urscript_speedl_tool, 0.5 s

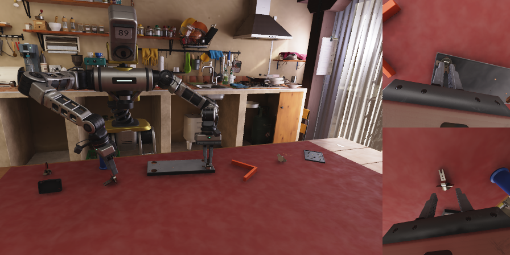R -310 450 875, 21 96 17, -63 0 78, 46. L 92 459 1008, 3 97 -23, -99 -1 -16, 12. Base. Camera 1274, 1 29 96, 100 -3 0

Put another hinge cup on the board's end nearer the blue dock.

speedl(in_tool([0.000, 0.000, 0.000, 0.00, 0.00, 0.00]), a=5) # right
rq_move(149) # right
speedl(in_tool([0.010, -0.002, 0.009, 0.00, -0.31, 0.00]), a=5) # left
rq_move(255) # left
set_base([0.000, 0.000, 0.000])
